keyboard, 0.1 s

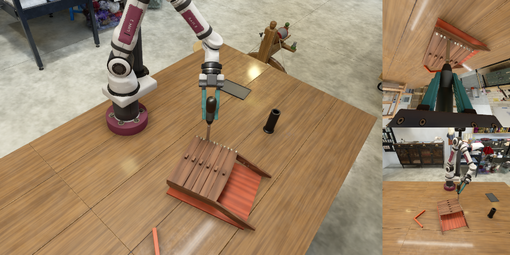R 116 620 654, 3 72 -69, 100 -6 -2, 29. Camera 829, 6 72 69, 100 -8 0

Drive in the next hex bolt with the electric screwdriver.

> d1 f1 s1 j1 x29
